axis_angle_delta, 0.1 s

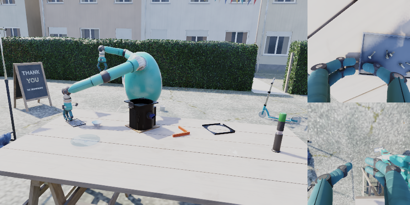R 396 -390 296, 0 0 -100, -97 23 0, 30, tips 0 -24 145, 12 23 147, -12 23 146. L 548 468 4, 1 0 -100, -64 77 -1, 14, tips 0 17 131, 12 -14 130, -12 -14 131. Base. Camera 62 2084 587, -10 -96 -26, -99 10 3

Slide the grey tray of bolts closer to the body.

right position: 0.0 0.0 0.0; gripper: 3.0; thumb: 0.0 0.0 0.0; index: 0.0 0.0 0.0; middle: 0.0 -0.1 0.0
left position: -0.5 0.2 1.3; rotation: 0.00 0.00 -1.00 4.5; gripper: 1.6; thumb: 0.0 0.2 0.2; index: 0.0 0.0 0.0; middle: 0.0 -0.1 0.0
base: 0.0 0.0 0.0
